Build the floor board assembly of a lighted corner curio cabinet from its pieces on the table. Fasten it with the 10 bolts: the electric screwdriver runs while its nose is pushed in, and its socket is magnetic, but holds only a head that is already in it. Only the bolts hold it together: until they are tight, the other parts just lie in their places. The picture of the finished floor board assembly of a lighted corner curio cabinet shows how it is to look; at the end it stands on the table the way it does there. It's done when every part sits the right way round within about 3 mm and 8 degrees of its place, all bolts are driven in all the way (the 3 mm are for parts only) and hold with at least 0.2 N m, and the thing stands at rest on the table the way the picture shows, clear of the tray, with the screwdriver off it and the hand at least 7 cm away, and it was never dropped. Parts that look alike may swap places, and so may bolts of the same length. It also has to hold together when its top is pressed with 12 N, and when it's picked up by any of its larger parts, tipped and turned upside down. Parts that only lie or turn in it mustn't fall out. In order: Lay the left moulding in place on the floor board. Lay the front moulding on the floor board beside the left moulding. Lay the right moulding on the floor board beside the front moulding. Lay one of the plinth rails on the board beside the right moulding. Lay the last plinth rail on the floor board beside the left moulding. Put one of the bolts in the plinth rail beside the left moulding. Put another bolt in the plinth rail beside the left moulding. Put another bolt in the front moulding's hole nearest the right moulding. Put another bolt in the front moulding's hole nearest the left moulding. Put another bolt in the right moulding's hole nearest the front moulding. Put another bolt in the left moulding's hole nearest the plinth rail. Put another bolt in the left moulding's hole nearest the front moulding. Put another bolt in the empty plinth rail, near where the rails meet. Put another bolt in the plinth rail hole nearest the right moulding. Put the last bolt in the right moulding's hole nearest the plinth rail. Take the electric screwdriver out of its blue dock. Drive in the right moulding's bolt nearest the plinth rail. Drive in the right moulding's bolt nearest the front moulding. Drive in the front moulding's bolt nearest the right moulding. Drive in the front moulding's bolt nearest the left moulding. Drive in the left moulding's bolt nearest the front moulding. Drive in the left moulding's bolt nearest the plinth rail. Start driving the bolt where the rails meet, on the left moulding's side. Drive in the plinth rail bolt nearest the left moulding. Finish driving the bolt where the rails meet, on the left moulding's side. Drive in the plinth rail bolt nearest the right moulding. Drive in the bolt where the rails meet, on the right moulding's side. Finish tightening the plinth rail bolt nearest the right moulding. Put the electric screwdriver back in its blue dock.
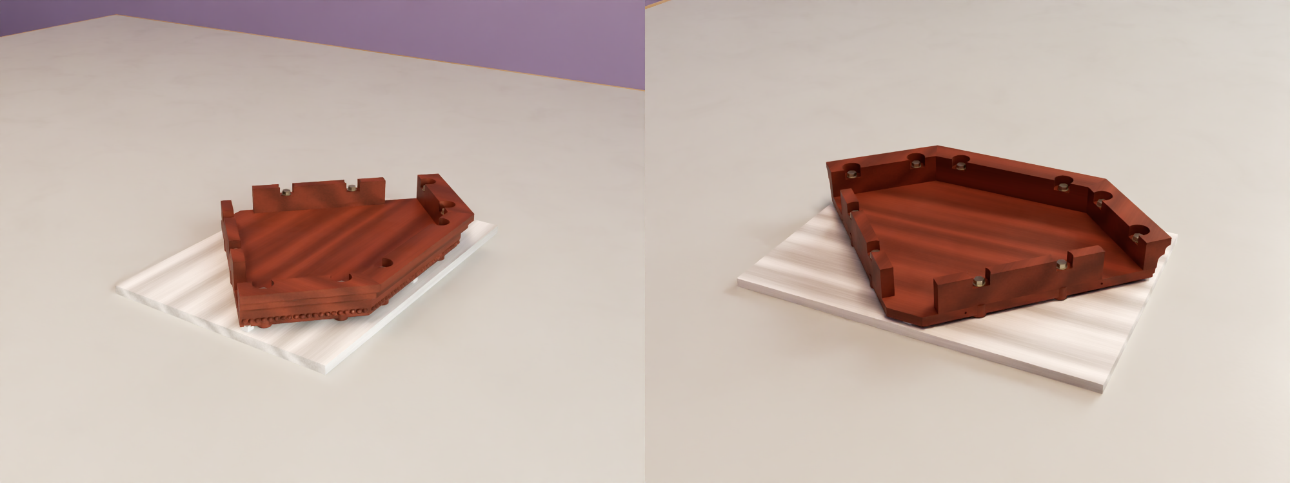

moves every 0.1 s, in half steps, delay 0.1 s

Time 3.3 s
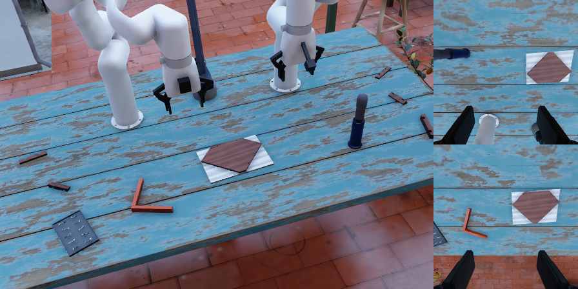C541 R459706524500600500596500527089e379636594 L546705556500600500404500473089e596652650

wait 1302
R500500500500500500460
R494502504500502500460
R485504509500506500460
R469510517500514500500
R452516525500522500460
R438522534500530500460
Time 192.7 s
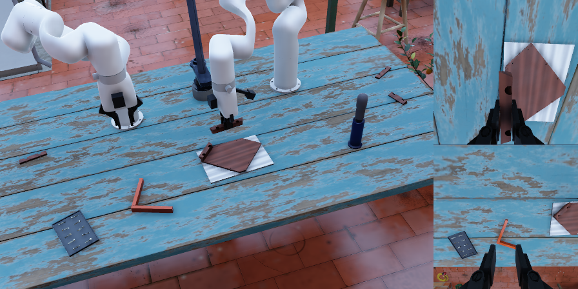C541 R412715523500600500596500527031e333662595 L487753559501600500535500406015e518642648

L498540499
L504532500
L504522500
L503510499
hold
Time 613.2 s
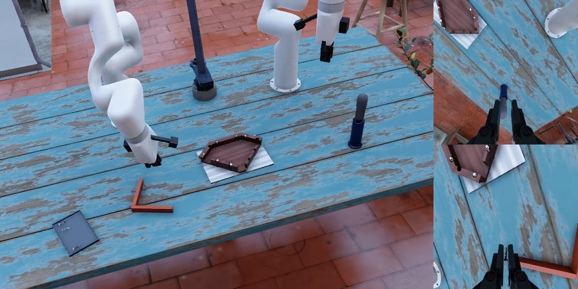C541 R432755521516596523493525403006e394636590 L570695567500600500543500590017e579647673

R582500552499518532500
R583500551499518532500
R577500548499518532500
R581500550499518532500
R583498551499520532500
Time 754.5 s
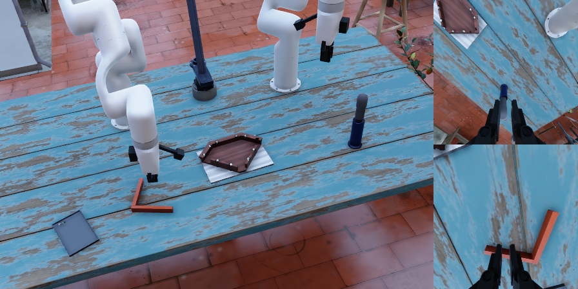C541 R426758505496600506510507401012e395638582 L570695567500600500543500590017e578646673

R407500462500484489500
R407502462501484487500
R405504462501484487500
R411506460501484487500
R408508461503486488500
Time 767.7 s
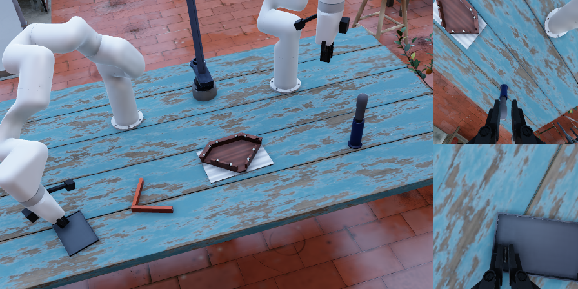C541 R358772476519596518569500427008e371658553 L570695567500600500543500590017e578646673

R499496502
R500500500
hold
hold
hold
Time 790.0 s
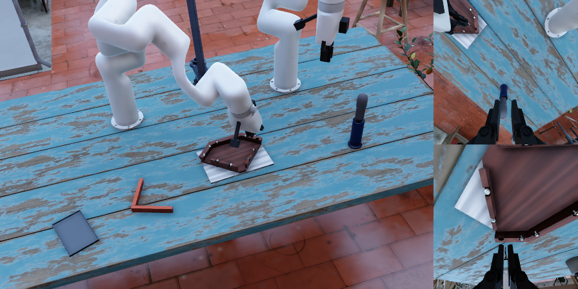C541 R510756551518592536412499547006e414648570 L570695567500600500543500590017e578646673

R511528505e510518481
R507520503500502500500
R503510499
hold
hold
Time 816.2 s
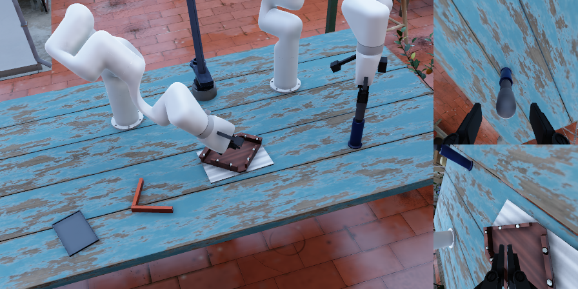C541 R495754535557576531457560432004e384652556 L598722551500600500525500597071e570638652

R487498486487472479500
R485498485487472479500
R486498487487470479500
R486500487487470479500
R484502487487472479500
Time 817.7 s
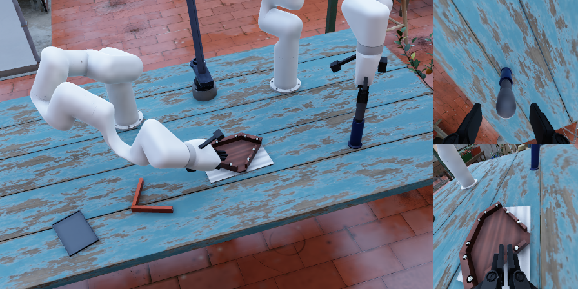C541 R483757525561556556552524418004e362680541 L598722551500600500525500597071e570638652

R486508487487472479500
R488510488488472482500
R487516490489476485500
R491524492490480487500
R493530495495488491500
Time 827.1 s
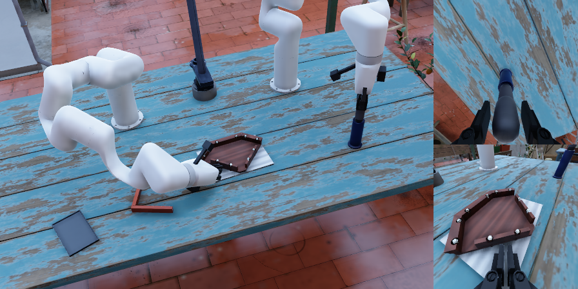C541 R479768521556553564576500435004e363694535 L598731551500600500525500597047e568638649

L503524499
L499518502
L500508500
hold
L501500498
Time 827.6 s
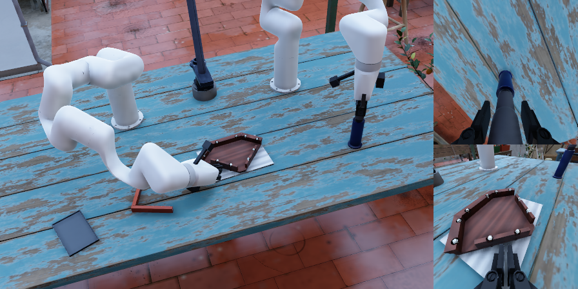C541 R479768521556553564576500435004e363694535 L599736551500600500525500597047e567637646

hold
hold
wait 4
L500502500
L500506500
L499510502
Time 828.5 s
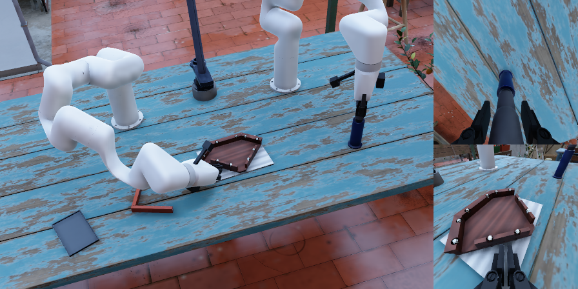C541 R479768521556552564576500435004e363694535 L599736551500600500525500597047e567637646

L499510502
L500510500
L500500500
hold
hold
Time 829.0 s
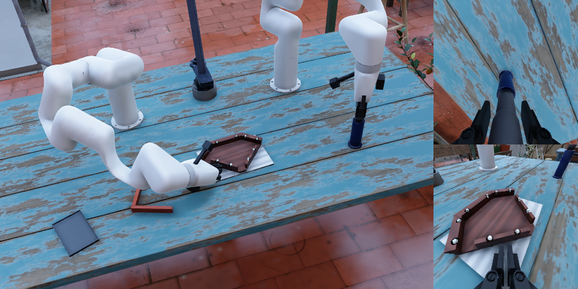C541 R479768521556552564576500435004e363694535 L599737551500600500525500597047e566637645

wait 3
L500500500500500500460
L500500500500500500460
L500500500500500500460
hold
L500500500500500500461
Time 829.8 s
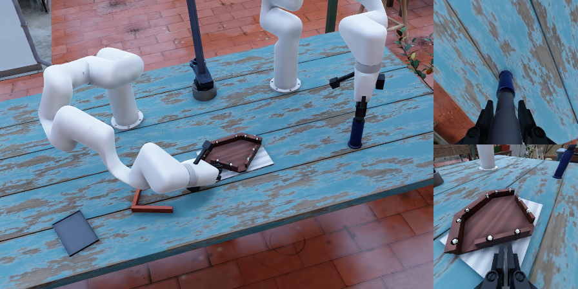C541 R479768521556552564576500435004e363694535 L599737551500600500525500597034e566637645

hold
hold
hold
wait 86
R500502500
R500508500
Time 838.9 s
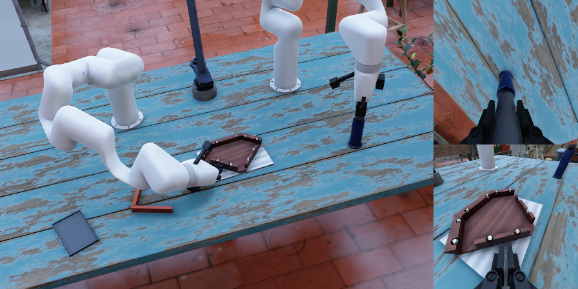C541 R479768521556552564576500435004e363694535 L599737551500600500525500597033e566637645

R502512501
R502514501
R500514500
R500516500500500500497
R498518499
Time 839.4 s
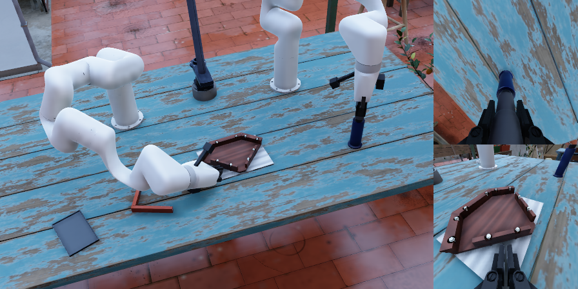C541 R479770521556552565576500435004e363696535 L599737551500600500525500597033e566637645

R498520499
R498520499499502502507
R497520501499502502497
hold
hold
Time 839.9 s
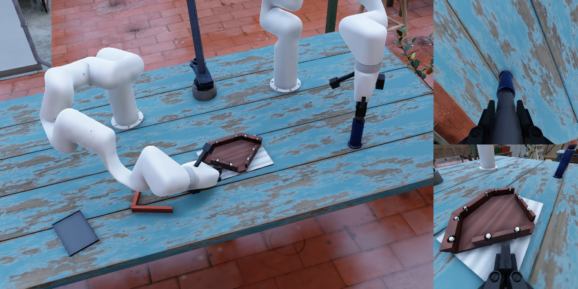C541 R479770521556551565576500435000e363696535 L599737551500600500525500597033e566637645

hold
hold
hold
hold
hold
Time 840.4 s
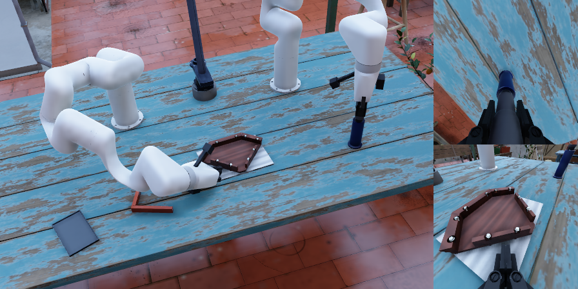C541 R479770521556551565576500435000e363696535 L599737551500600500525500597033e566637645

hold
hold
hold
Re512490498
hold
hold
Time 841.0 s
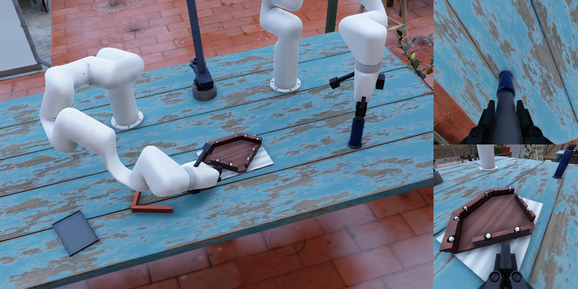C541 R479770521556551565576500435000e364695535 L599737551500600500525500597033e566637645

hold
hold
hold
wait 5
L500498500
L500492500
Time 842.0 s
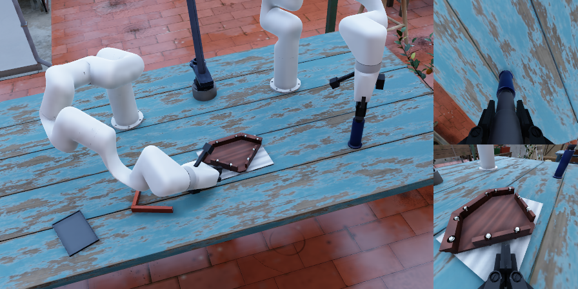C541 R479770521556551565576500435000e364695535 L599737551500600500525500597033e566637645

L500478500
L501460498
L502442496
L501428498
L501416498e515506526
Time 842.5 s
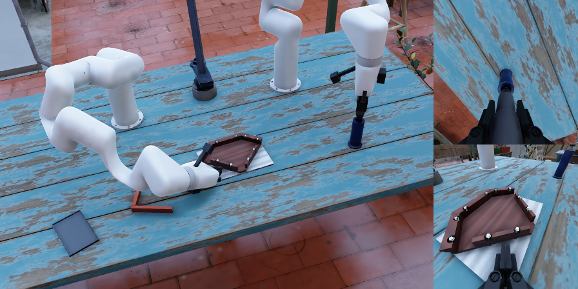C541 R479770521556551565576500435000e364695535 L599730551500600500525500597033e568638649

L501412498
L496414498
L486416498502498501500
L467422501502494501500e503502512
L442434503502488501500
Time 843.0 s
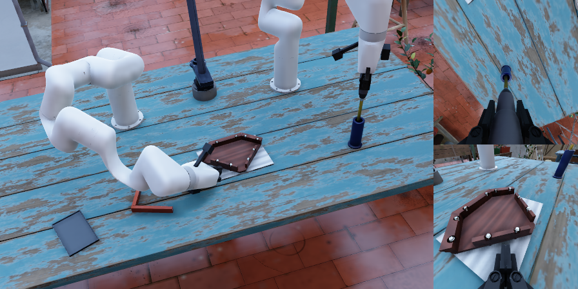C541 R479770521556551565576500435000e364695535 L598709551500600500524500597033e570639654

L424442505500482500500
R497520501498500504500 L414444502500482500500
L414444502500480500500
L411450499502480501500e494498499
L409462500502480501500
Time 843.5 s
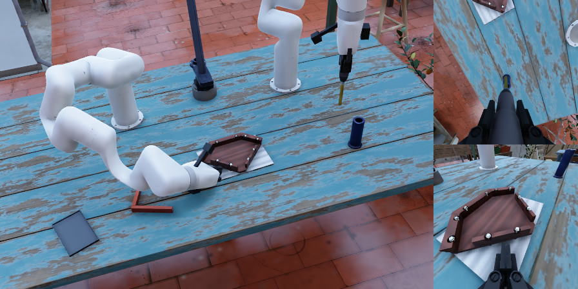C541 R479770521556552565576500435000e364694535 L579693552500600500509500600033e570639658

L407482499501478503500
L402500501499478502500
L403512504500478500500
L403514504500478500500e494498498
L403522504502478501500
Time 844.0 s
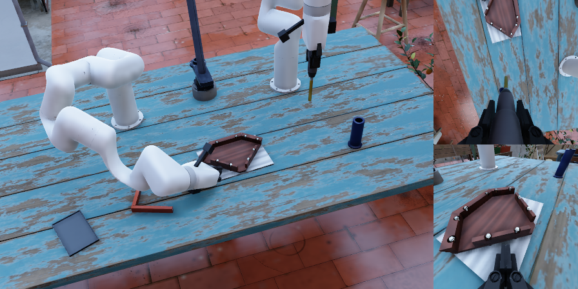C541 R479770521556552565576500435000e364694535 L555689553500600500489500599033e567638658

L409534505500480500500
L417550506500482500500
L422562504499482502500
L426568501499482502500
L428566500499482502500
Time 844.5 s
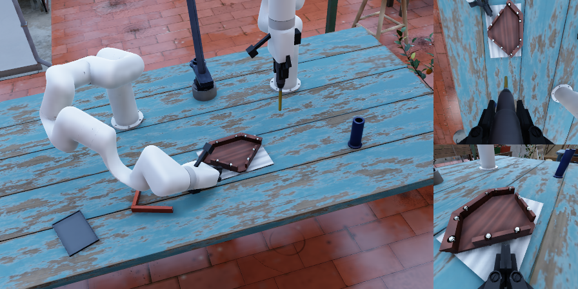C541 R479770521556552565576500435000e364694535 L531700554500600500471500596033e563637656

L429566502499484502500
L436564503499486502500
L451558503500490500500
L471552503498494499500
L487550501
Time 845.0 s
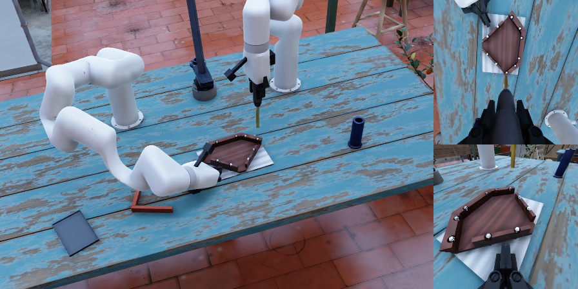C541 R479770521556552565576500435000e364694535 L514718555500600500458500591033e557636650

L496542500499500502500
L501528498
L500518500
hold
hold
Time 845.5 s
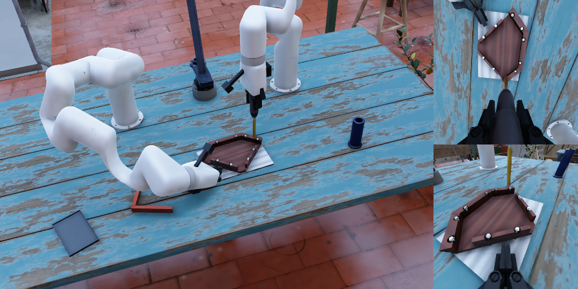C541 R479770521556552565576500435000e364694535 L512727555499600500457500590033e555635648

hold
hold
hold
hold
hold
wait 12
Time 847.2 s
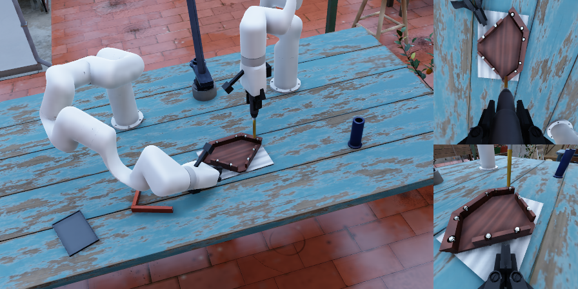C541 R479770521556552565576500435000e364694535 L512728555499600500457500590033e555635648

hold
hold
hold
hold
hold
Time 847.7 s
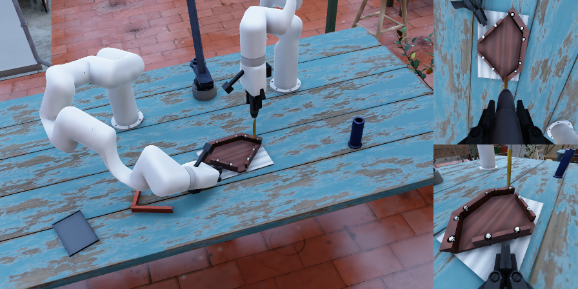C541 R479770521556552565576500435000e364694535 L512728555499600500457500590033e555635648

hold
hold
hold
hold
hold
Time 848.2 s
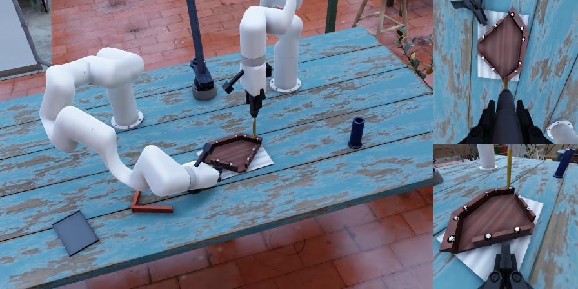C541 R479770521556552565576500435000e364694535 L512728555499600500457500590033e555635648

hold
hold
hold
hold
hold
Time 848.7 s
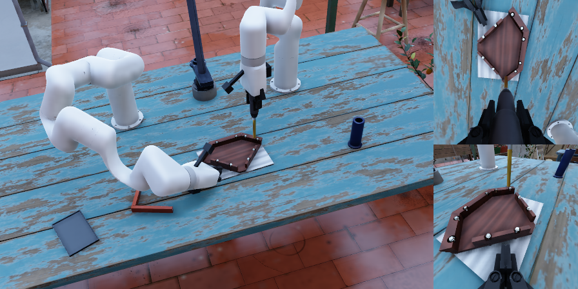C541 R479770521556552565576500435000e364694535 L512728555499600500457500590033e555635648

hold
hold
hold
hold
hold
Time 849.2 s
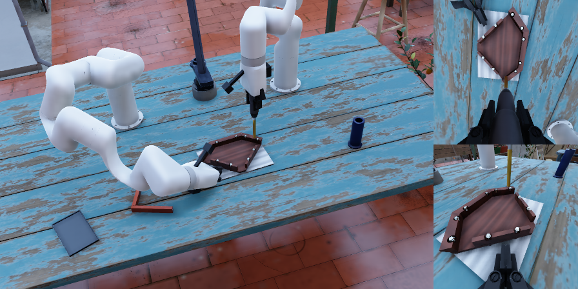C541 R479770521556552565576500435000e364694535 L512728555499600500457500590033e555635648

hold
hold
hold
hold
hold
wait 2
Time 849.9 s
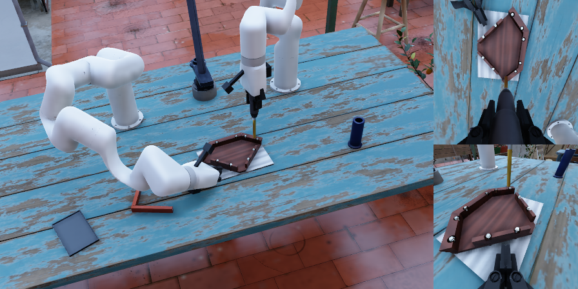C541 R479770521556552565576500435000e364694535 L512728555499600500457500590033e555635648

hold
hold
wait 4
L502500501
L506500501
L510502502e511502500
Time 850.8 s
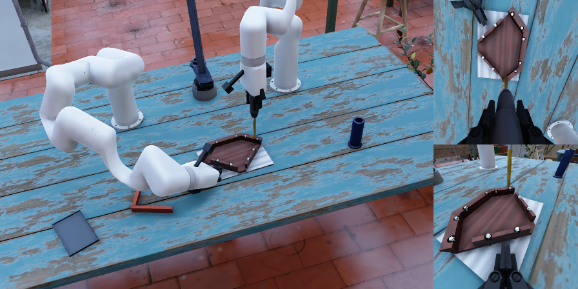C541 R479770521556552565576500435000e364694535 L512728555499600500457500590033e555635648

L512502503
L510504502
L506504501
L504504502
hold
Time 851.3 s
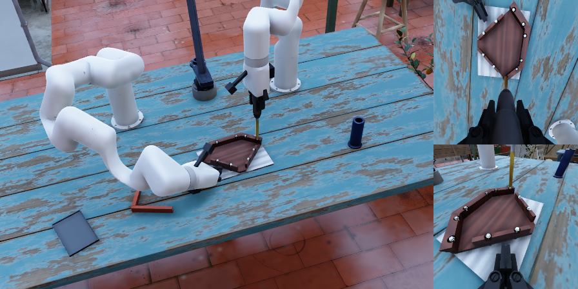C541 R479770521556552565576500435000e364694535 L515729555499600500457500590033e557636649

L500500500
hold
hold
hold
hold
hold
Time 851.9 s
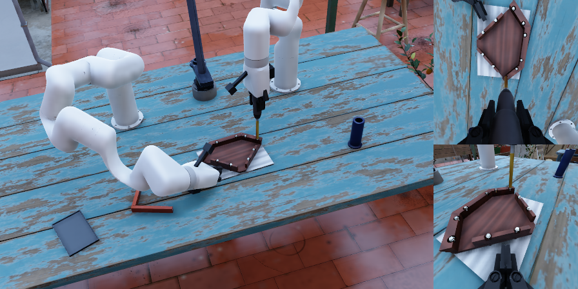C541 R479770521556552565576500435000e364694535 L515730556499600500457500590033e557636649

hold
hold
hold
L500500500
L502502501
L502504501
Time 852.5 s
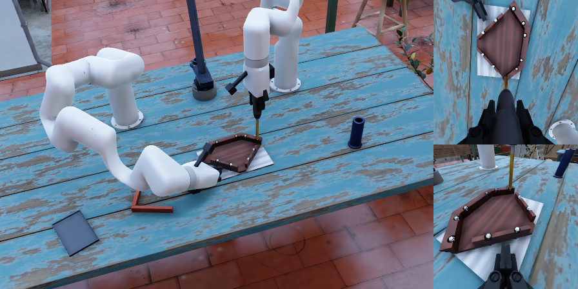C541 R479770521556552565576500435000e364694535 L515730556499600500457500590033e557636649

L501504503
L499508502
L501510503
L501512503
L501512503
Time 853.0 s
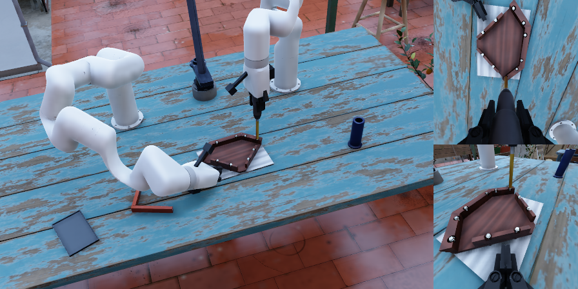C541 R479770521556552565576500435000e364694535 L515730556499600499457500590033e557636649

L500512504
L502512505
hold
hold
hold
